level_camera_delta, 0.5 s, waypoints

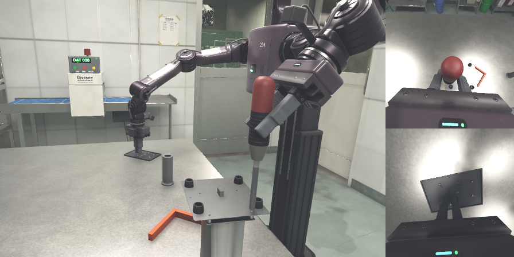R -245 419 1165, 0 100 -1, 85 -1 -53, 9. L 109 98 407, -66 74 -11, -16 0 99, 34. Base. Camera 447, 1 25 97, 100 -3 0

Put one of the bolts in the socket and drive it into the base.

R500500500500500500501 L501499500501500500467 B500500500
